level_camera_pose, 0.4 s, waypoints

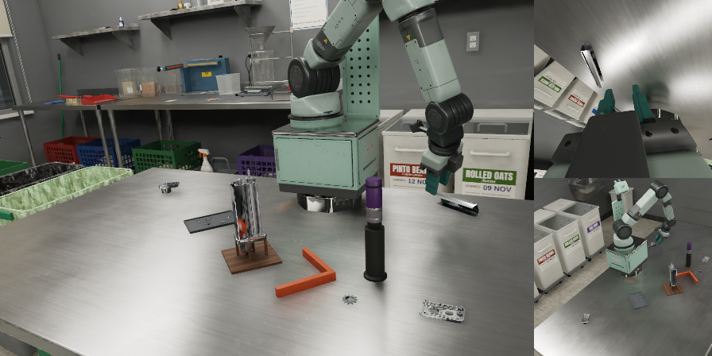R 396 373 1037, 8 88 46, -79 34 -51, 34. Camera 480, -3 29 96, 100 9 0
R599593509508588546421534449034

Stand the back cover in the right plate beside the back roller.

R621602519512585551418537458034
